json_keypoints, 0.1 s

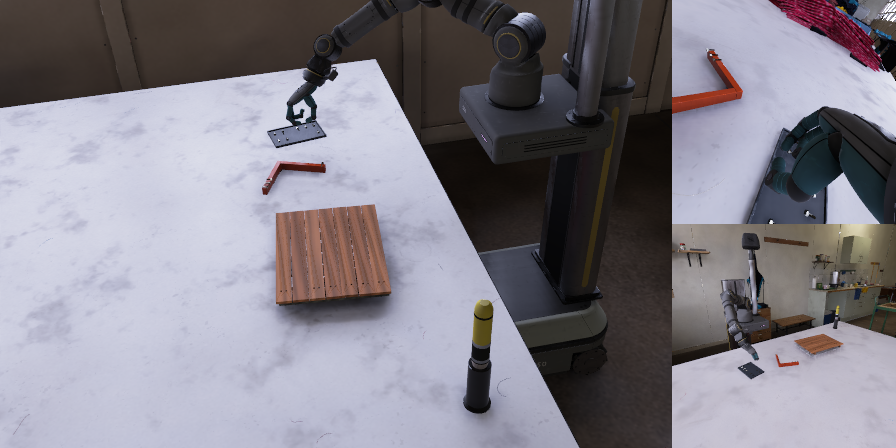R 596 -155 815, -7 31 -95, 100 4 -6, 4, tips 15 27 90, 15 52 92, 5 36 62. Base. Camera 758 1648 1802, -10 -80 -59, -98 17 -6
{"arm": {"points": [604.7, -192.2, 928.6, 584.0, -155.8, 815.5, 608.0, -154.9, 813.9], "thumb": [14.6, 27.3, 90.2], "index": [15.1, 52.1, 91.7], "middle": [5.2, 36.1, 62.1]}, "base": [0.0, 0.0, 0.000]}

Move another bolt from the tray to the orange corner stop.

{"arm": {"points": [620.0, -240.3, 924.7, 593.1, -215.8, 809.7, 616.8, -212.6, 807.4], "thumb": [14.7, 27.4, 90.2], "index": [15.1, 51.8, 91.7], "middle": [5.2, 36.7, 61.6]}}
